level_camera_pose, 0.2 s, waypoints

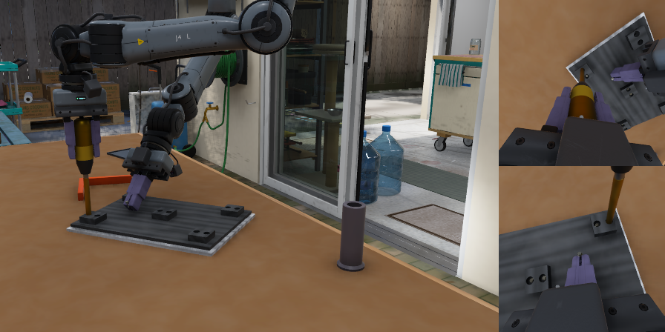R -246 364 1054, -27 72 -64, -92 1 39, 2. L -326 239 1007, 1 100 -1, 92 0 39, 35. Base. Camera 400, 0 26 97, 100 -1 0
R438591513473572436408501539002 L418560502501600499592500539035 B500500500

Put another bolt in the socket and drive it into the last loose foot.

R438591514473572436408501539000 L419561502501600499592500539026
